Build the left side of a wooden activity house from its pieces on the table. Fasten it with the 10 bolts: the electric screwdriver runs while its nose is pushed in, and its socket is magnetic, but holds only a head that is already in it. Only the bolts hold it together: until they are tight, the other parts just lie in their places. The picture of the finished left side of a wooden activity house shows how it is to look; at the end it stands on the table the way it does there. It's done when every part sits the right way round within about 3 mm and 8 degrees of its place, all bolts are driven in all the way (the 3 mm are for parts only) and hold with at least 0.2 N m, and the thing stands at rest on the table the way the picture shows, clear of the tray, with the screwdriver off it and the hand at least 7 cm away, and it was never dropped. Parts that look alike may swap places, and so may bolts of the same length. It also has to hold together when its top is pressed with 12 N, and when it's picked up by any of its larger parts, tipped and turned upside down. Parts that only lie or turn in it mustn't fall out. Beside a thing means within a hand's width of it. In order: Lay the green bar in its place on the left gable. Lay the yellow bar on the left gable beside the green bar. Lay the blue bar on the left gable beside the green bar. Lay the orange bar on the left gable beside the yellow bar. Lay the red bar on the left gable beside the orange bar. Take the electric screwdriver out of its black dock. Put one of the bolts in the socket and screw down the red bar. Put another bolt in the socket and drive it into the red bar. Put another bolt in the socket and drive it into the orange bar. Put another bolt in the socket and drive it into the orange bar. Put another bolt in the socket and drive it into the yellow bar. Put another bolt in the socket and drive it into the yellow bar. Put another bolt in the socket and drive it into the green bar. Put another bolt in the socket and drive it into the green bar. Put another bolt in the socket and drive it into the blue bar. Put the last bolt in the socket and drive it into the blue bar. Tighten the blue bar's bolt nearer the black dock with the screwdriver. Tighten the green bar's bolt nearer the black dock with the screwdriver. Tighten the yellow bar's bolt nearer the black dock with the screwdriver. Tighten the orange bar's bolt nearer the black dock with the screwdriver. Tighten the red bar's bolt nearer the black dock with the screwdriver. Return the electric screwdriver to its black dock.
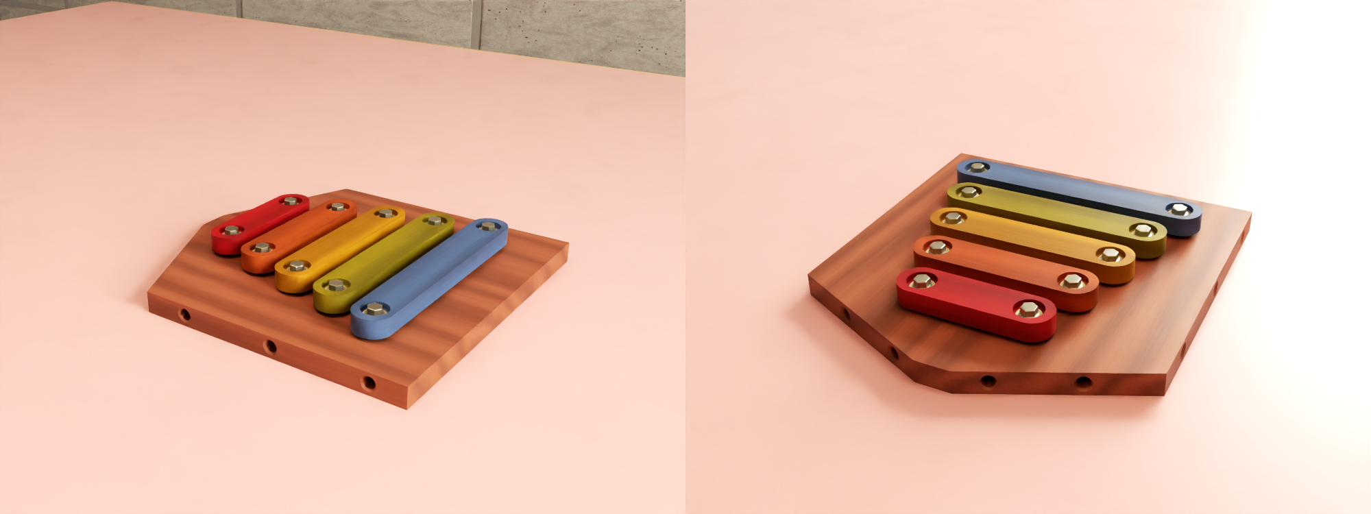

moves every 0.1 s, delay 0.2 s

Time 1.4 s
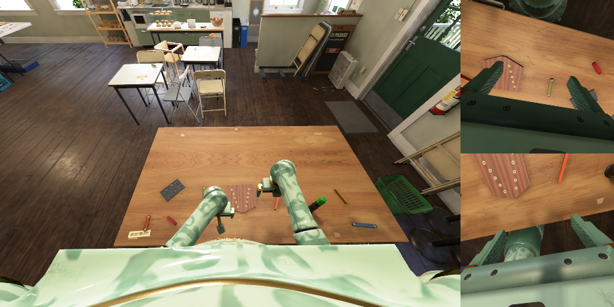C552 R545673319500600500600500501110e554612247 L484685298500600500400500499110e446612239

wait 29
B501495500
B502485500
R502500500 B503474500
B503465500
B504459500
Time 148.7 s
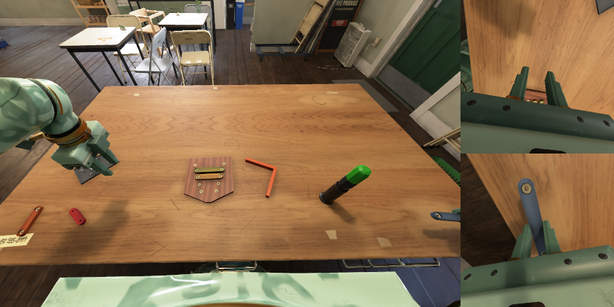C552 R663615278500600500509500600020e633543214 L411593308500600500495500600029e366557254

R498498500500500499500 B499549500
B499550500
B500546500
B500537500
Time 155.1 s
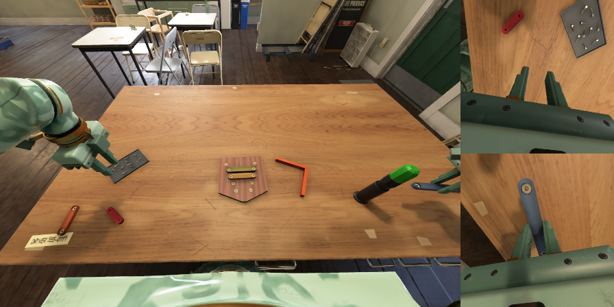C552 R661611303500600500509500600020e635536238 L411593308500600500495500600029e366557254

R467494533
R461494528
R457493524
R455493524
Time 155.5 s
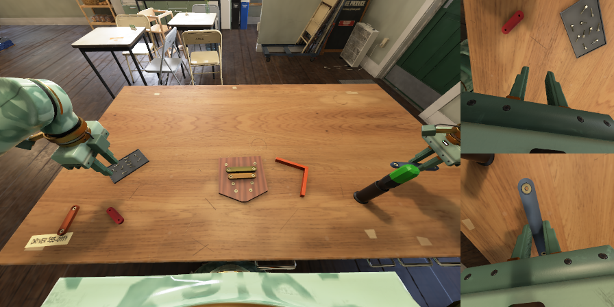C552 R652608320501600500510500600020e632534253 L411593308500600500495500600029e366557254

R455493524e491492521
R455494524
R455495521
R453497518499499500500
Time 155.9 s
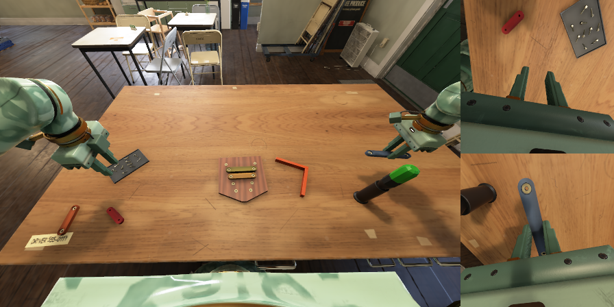C552 R634606330501600500509500600020e629532261 L411593308500600500495500600029e366557254

R452500512498499500500
R451504506497499501500e487494520
R450506501497498501500
R449506499497498501500
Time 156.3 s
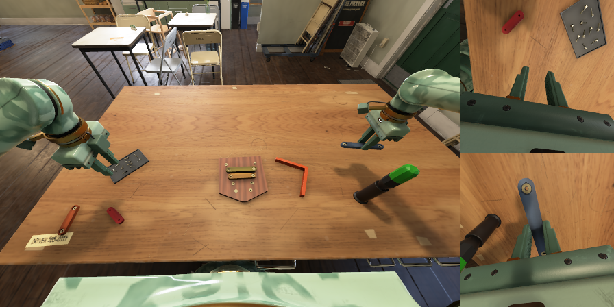C552 R614605338501600499509501600020e624530270 L411593308500600500495500600029e366557254

R448507499496498500500
R449507499496498500500
R449507499496498501500e477497525
R449506499496498501500
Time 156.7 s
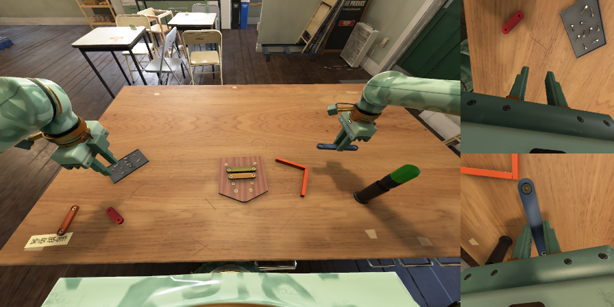C552 R593607338501600494506506600020e618528278 L411593308500600500495500600029e366557254

R450506499496498501500
R449507499496498501500
R449507499497498501500
R449507498497498500500
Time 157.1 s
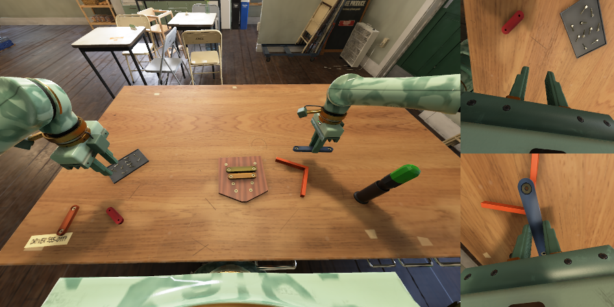C552 R572610338501599488503512599020e607527289 L411593308500600500495500600029e366557254

R448507498497498500500
R448507498496498501500e461505520
R449507498496498501500
R450507498497499501500
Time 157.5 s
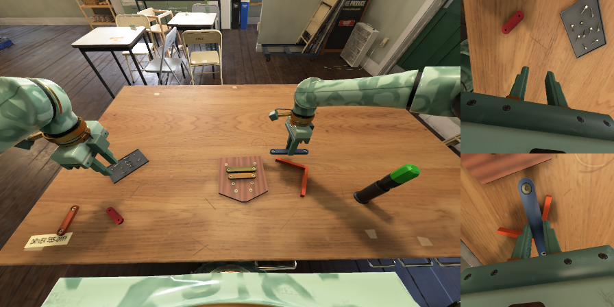C552 R551614338501598483501517599020e594529298 L411593308500600500495500600029e366557254

R449507498497499501500
R449507499497498501500
R450507499497498501500e454512508
R453507499497498501500
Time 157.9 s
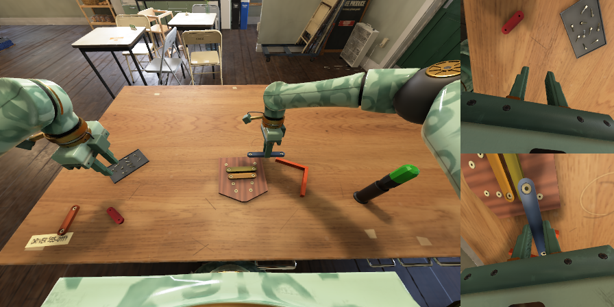C552 R530617337501597477498523597020e577533305 L411593308500600500495500600029e366557254

R463506500498499501500e466518502
R475507500499499500500
R488507500499500500500
R496506499
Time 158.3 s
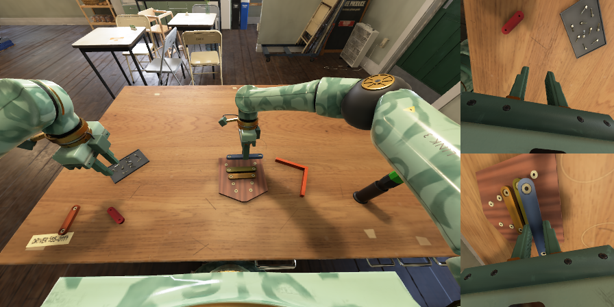C552 R511621337501596472496528596020e560540307 L411594308500600500495500600029e367557255

R500504499
R501503499
hold
hold
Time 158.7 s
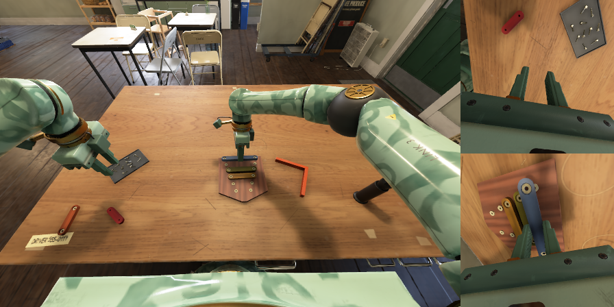C552 R507623337501596471496529596020e556543307 L411593308500600500495500600029e366557254

hold
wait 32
R500500500
R501503500
R502507500
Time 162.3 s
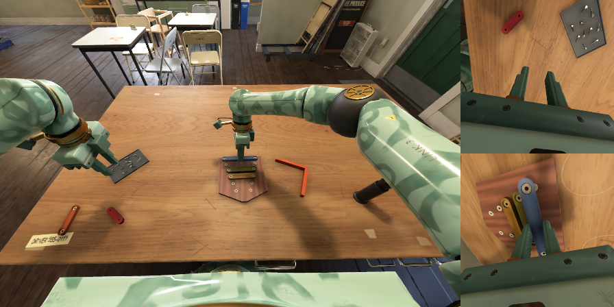C552 R507624337501596471496529596020e556543307 L411593308500600500495500600029e366557254

R503511499
R503513499501500500500
R502511499
R501508500
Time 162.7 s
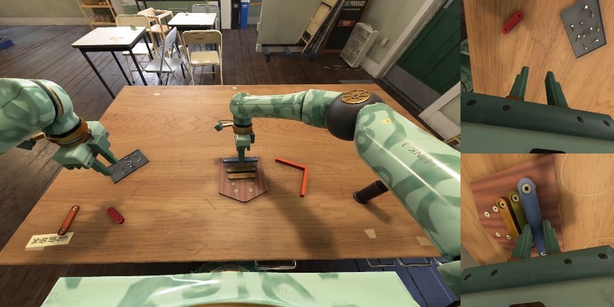C552 R508627337501596471496529596020e556545307 L411593308500600500495500600029e366557254

R500505500
R500503499
R500501499
R500500500500500500515
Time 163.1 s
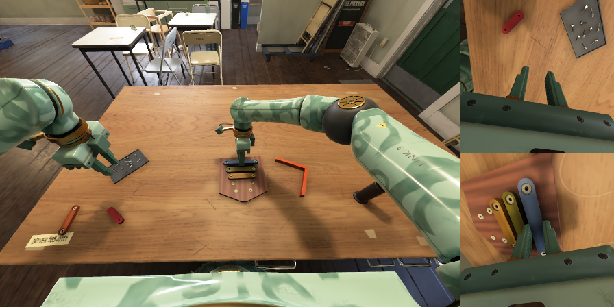C552 R509630337501596472495528596020e555548306 L411593308500600500495500600029e366557254

R500500500500500500509
hold
hold
hold
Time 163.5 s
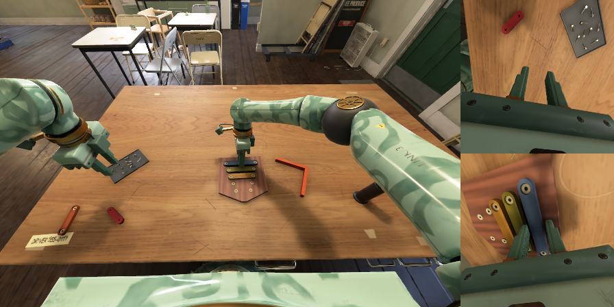C552 R509631337501596472495528596029e555548306 L411593308500600500495500600029e366557254

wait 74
R500498499 L499500498500501500509
R500494499 L495503495500503500500
R501487500 L488507491500507500500
R503479499 L480512484500512500500
R507474497 L474516479500516500500
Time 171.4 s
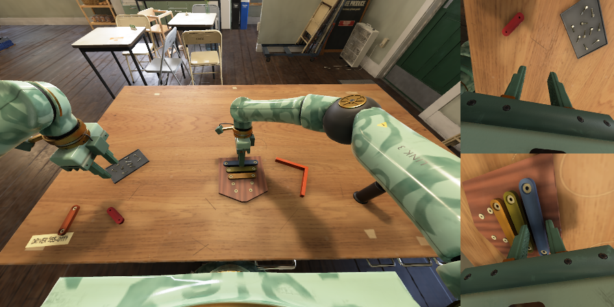C552 R509629337501596472496528596029e556547306 L410594307500600500498500600038e366557253

R514475493501500500500 L470519476500518500500e485472459
R523478491503500500500 L469520475500519500500e484439465
R531481488503500500500e540476496 L470519476500520501500e491412478
R538483485503500500500 L472519477500521501500
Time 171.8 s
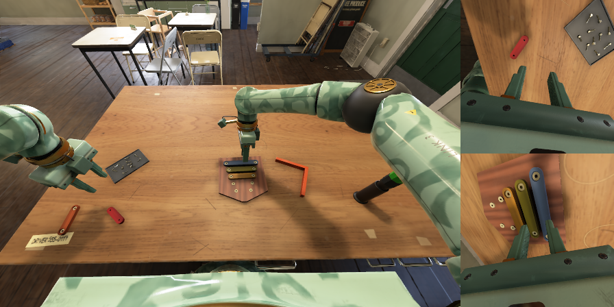C552 R513620336501597474495526596029e562540307 L399602299501600500521500598038e361552239

R541482484504500500500 L468518476501520500500
R543484482504500500500 L466521473500521499500
R543483483504500500500 L465520474501521499500
R544484483504500500500 L466520474500521500500
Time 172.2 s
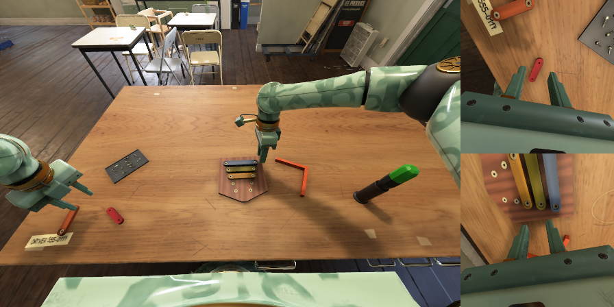C552 R528612329500598480495520598029e580531304 L386610289500600500548500588038e359521232

R544484483505500500500 L468519475500520500500
R545484482505500500500e542487470 L470518477500519500500
R545484482504500499500 L476515482500515501500
R545484483504500499500 L484510487500511501500
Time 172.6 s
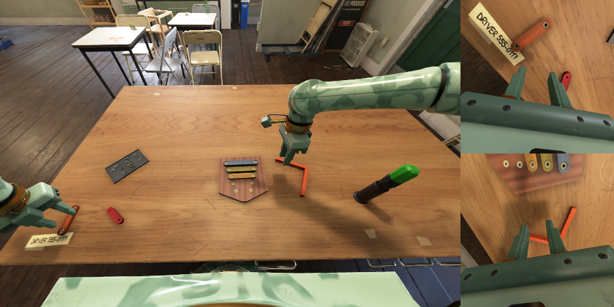C552 R546605322500599487495513599029e600525294 L372618278500600500571500570038e361513228

R545484483504500500500 L492504493
R546484483504499500500 L497501498500502500500
R543485483504499499500
R539486485504500499500
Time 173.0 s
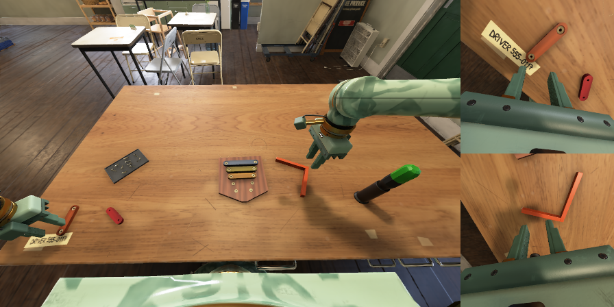C552 R564598315499600494495506600029e617522278 L366622274500600500580500560038e362512226

R531489488503500499500
R523492492502500500500
R513496496
hold
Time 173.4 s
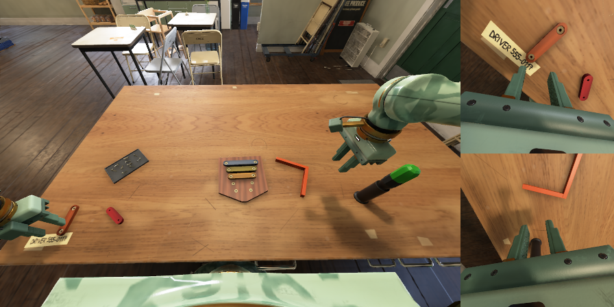C552 R578593310500600500495500600029e628524261 L366622274500600500580500560038e361512227

hold
hold
L500499499
hold
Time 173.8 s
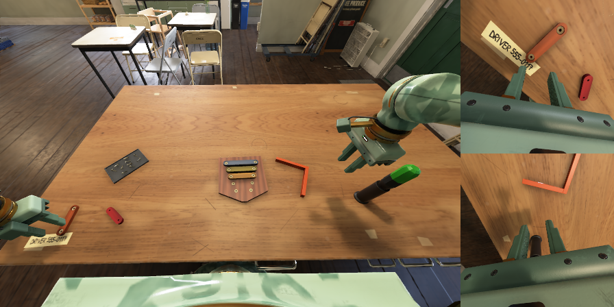C552 R580592309499600500495500600029e630526257 L366622274500600500580500560038e361512226

hold
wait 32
L500500500500501500496
L499502502500504500500
L498504504500508500500
